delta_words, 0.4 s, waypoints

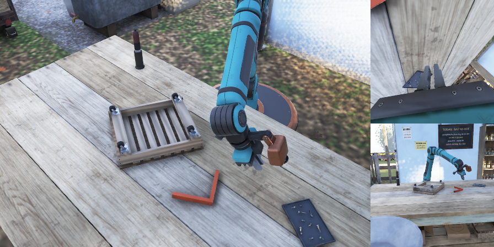R 221 795 665, 50 87 1, 35 -22 91, 10. Base. Camera 889, -1 68 73, 100 1 0

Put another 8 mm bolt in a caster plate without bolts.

R right 101 down 36 near 127 tipnear 11 ccw 17 tipright 17 B500500500
